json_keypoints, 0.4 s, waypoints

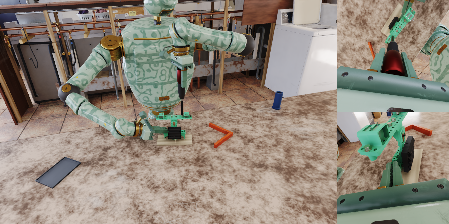R 401 -50 810, -18 93 -33, 98 19 0, 3. L 417 34 1046, 1 0 -100, -98 -19 -1, 36. Base. Camera 1249 -181 1392, -86 16 -49, 21 98 -5
{"right": {"points": [421.7, -161.0, 849.7, 389.3, -51.7, 810.5, 411.8, -47.5, 810.4]}, "left": {"points": [415.6, 34.9, 1165.7, 389.3, 29.2, 1045.5, 444.1, 39.6, 1046.0]}, "base": [0.0, 0.0, 0.000]}

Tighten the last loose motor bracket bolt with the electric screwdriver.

{"right": {"points": [421.5, -161.1, 847.0, 387.6, -52.5, 806.6, 413.5, -47.6, 806.6]}, "left": {"points": [415.6, 34.3, 1159.6, 407.1, 31.8, 1039.5, 426.7, 35.6, 1039.7]}, "base": [0.2, 0.0, 0.000]}
